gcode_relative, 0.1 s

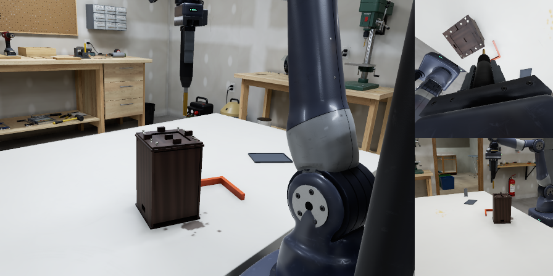R 500 -84 383, 0 -1 -100, 85 -53 0, 33. Base. Camera -121 509 436, 64 -71 -29, -73 -68 6

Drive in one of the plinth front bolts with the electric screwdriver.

G91 G1 X0.0 Y5.7 Z-2.9 A0.0 B0.0 C0.0 S0.0
